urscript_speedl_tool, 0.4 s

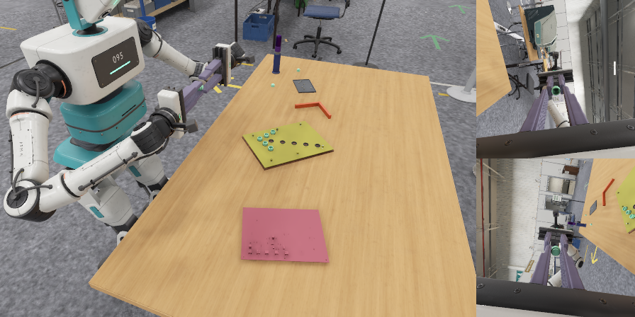R -119 422 818, 35 0 94, 0 100 0, 19. L -102 423 857, -35 0 -94, 0 -100 0, 32. Base. Camera 783, 0 64 76, 100 0 0

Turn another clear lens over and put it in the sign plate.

speedl(in_tool([0.000, 0.000, 0.000, 0.00, 0.00, 0.00]), a=5) # right
rq_move(227) # right
speedl(in_tool([-0.003, 0.002, 0.035, 0.00, 0.00, 0.00]), a=5) # left
rq_move(198) # left
set_base([0.000, 0.000, 0.000])
